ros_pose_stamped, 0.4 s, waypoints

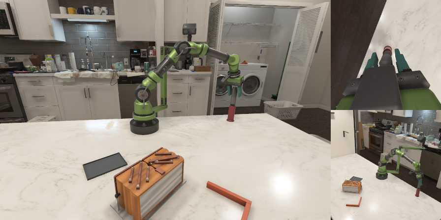R 359 452 180, 6 33 -94, 99 -17 1, 50. Camera 634 -599 417, -59 74 -33, 78 62 0
pose: {position: {x: 0.3591, y: 0.4518, z: 0.1802}, orientation: {x: -0.752, y: -0.636, z: -0.134, w: 0.108}}
gripper: {position: 0.0500}

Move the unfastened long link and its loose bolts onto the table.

pose: {position: {x: 0.3583, y: 0.4516, z: 0.2753}, orientation: {x: -0.753, y: -0.636, z: -0.132, w: 0.108}}
